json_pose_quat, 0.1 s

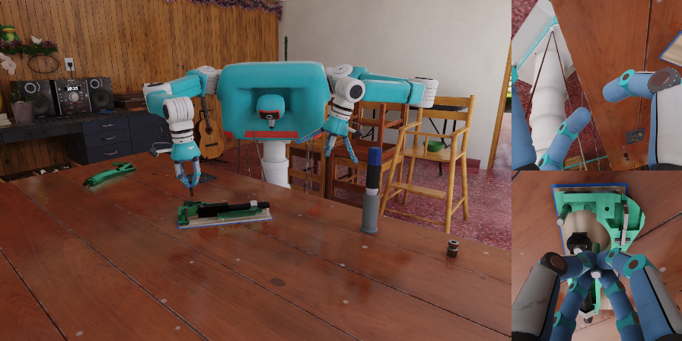R 588 -182 875, -1 8 -100, -89 45 4, 4, tips 0 -9 123, 8 0 123, 0 8 124, -9 0 123. L 408 210 921, -1 -30 -96, 100 0 -1, 20, tips 0 16 111, 94 0 110, 0 -17 111, -96 0 108. Base. Camera 1515 171 1216, -94 -16 -30, -16 99 -2
{"right": {"position": [0.588, -0.182, 0.875], "rotation": [0.017, -0.525, 0.850, 0.035], "gripper": 0.004, "thumb": [0.000, -0.009, 0.123], "index": [0.008, 0.000, 0.123], "middle": [0.000, 0.008, 0.124], "ring": [-0.009, 0.000, 0.123]}, "left": {"position": [0.408, 0.210, 0.921], "rotation": [0.104, 0.700, 0.699, -0.108], "gripper": 0.020, "thumb": [0.000, 0.016, 0.111], "index": [0.094, 0.000, 0.110], "middle": [0.000, -0.017, 0.111], "ring": [-0.096, 0.000, 0.108]}, "base": [0.000, 0.000, 0.000]}

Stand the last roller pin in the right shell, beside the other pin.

{"right": {"position": [0.602, -0.192, 0.858], "rotation": [0.003, -0.534, 0.846, 0.009], "gripper": 0.000, "thumb": [0.000, 0.000, 0.118], "index": [-0.005, -0.002, 0.116], "middle": [0.001, -0.005, 0.116], "ring": [0.002, -0.002, 0.118]}, "left": {"position": [0.407, 0.212, 0.920], "rotation": [0.100, 0.700, 0.699, -0.103], "index": [0.097, 0.000, 0.107], "ring": [-0.097, 0.000, 0.108]}}
